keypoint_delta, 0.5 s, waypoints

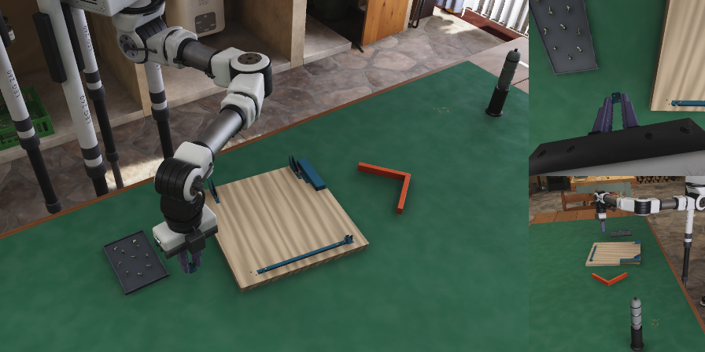R -145 821 652, 0 100 0, 80 0 60, 15. Base. Camera 896, 0 67 74, 100 0 0

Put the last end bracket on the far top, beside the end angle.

R605511516499500508499501491
